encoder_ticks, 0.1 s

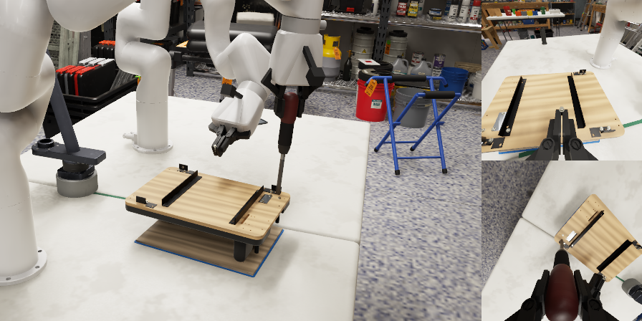R joints 15 21 26 79 -10 85 96, 526 -18 301, -3 -4 -100, -83 -56 5, 34. L joints 109 -8 -84 142 73 54 -133, 374 8 179, -19 -85 -49, -98 22 -1, 2. Camera 670 -1010 610, -22 89 -40, 96 26 5
2213,2288,2338,2949,1938,3013,3141,34,3285,1957,1089,3659,2878,2665,533,2

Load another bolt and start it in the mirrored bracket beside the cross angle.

2212,2281,2338,2957,1937,3004,3141,0,3177,1890,1263,3696,2857,2563,581,0
